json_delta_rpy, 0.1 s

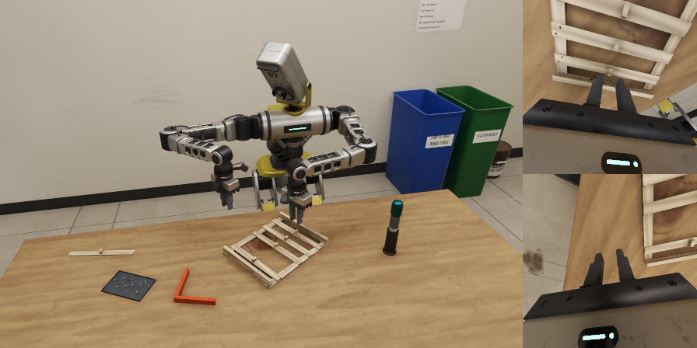R 329 -329 121, 0 1 -100, 84 55 1, 24. L 422 -85 81, 0 0 -100, -84 -55 0, 24. Base. Camera 1522 -379 931, -86 13 -50, 17 98 -4

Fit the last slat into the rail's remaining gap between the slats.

{"right": {"position": {"x": -2.9, "y": -2.8, "z": 0.0}, "rotation": {"roll": 0.0, "pitch": 0.0, "yaw": -0.5}}, "left": {"position": {"x": -0.8, "y": -3.6, "z": 0.0}, "rotation": {"roll": 0.1, "pitch": 0.0, "yaw": -0.4}}, "base": {"forward": -3.7, "left": 0.0, "turn_left": -0.7}}
